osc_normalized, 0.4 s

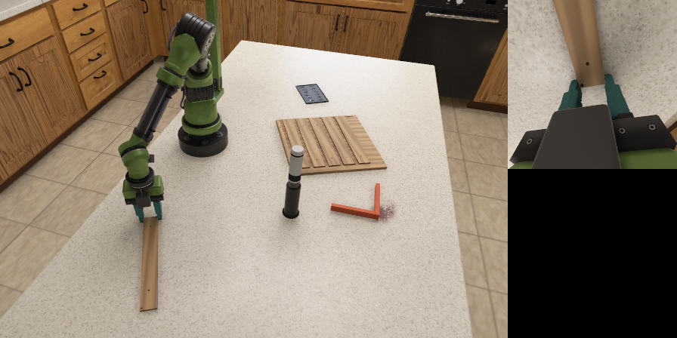R -1 -367 12, 0 0 -100, -88 -47 0, 38. Camera 465 -930 772, -22 72 -66, 95 30 1

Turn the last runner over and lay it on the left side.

[0.005, -0.001, 0.047, 0.001, 0.000, -0.006, 0.42]
